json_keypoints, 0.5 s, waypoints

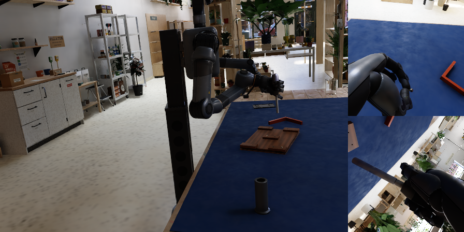R 445 -116 244, 69 -71 -17, 68 71 -20, 0, tips 66 96 78, 23 33 78, 6 28 67, -12 25 63. L 448 356 135, -13 -63 -77, -99 1 16, 0, tips 18 -40 107, 24 -51 109, 6 -44 68, -13 -42 60. Base. Camera 38 -1691 576, -10 96 -25, 99 7 -11
{"right": {"points": [362.5, -30.7, 264.4, 438.1, -122.6, 245.8, 451.7, -108.4, 241.9], "thumb": [66.0, 96.2, 78.4], "index": [23.4, 32.6, 78.0], "middle": [5.6, 28.0, 67.3], "ring": [-11.8, 25.1, 62.7]}, "left": {"points": [463.8, 430.9, 227.8, 438.4, 355.9, 137.0, 458.1, 355.7, 133.9], "thumb": [17.6, -40.1, 107.5], "index": [24.3, -51.4, 109.0], "middle": [5.6, -44.1, 67.7], "ring": [-13.4, -41.6, 59.9]}, "base": [0.0, 0.0, 0.000]}

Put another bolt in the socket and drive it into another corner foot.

{"right": {"points": [373.7, 55.5, 308.4, 466.8, -14.0, 276.5, 476.7, 3.2, 274.4], "thumb": [67.2, 95.3, 79.1], "index": [23.5, 32.8, 70.3], "middle": [5.6, 31.2, 59.9], "ring": [-11.8, 29.1, 55.8]}, "left": {"points": [450.1, 360.2, 213.2, 433.2, 257.7, 152.3, 452.4, 259.6, 147.0], "thumb": [19.3, -42.2, 106.7], "index": [24.4, -47.7, 106.6], "middle": [5.6, -44.1, 67.6], "ring": [-13.2, -41.7, 59.8]}}
